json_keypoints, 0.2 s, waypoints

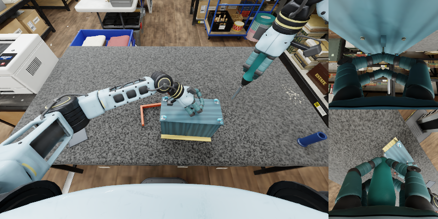R 455 -288 1159, 1 1 -100, -71 71 0, 7, tips 22 -11 128, 19 12 129, -19 5 127, -19 -8 128. L 438 -161 978, -5 -78 -63, 100 -6 0, 0, tips 19 5 109, 19 -6 109, -19 -6 109, -19 6 109. Base. Head 0 58. Camera 123 -2 1458, 53 0 -85, 0 -100 0
{"right": {"points": [454.5, -289.0, 1279.2, 464.9, -297.6, 1159.3, 446.0, -278.7, 1159.2], "thumb": [22.1, -10.6, 128.1], "index": [18.6, 12.4, 128.9], "middle": [-18.6, 5.5, 127.2], "ring": [-18.6, -8.1, 128.2]}, "left": {"points": [444.3, -68.2, 1053.7, 448.3, -162.1, 978.4, 428.3, -160.9, 978.4], "thumb": [18.6, 5.5, 108.7], "index": [18.6, -6.4, 109.0], "middle": [-18.6, -5.9, 108.6], "ring": [-18.6, 5.5, 108.9]}, "base": [0.0, 0.0, 0.000], "head": [0.001, 1.013]}

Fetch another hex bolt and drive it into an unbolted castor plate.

{"right": {"points": [454.3, -289.1, 1280.4, 462.4, -295.4, 1160.4, 448.2, -281.3, 1160.4], "thumb": [17.9, 10.0, 116.0], "index": [18.6, -20.9, 106.9], "middle": [-18.6, -20.6, 107.3], "ring": [-18.6, 20.6, 107.6]}, "left": {"points": [445.4, -74.7, 1064.9, 450.0, -157.1, 977.2, 430.0, -155.9, 977.3], "thumb": [18.6, 2.3, 106.5], "index": [18.6, -0.8, 105.1], "middle": [-18.6, -0.5, 105.0], "ring": [-18.6, 0.1, 105.2]}, "base": [0.0, -0.5, 0.000]}
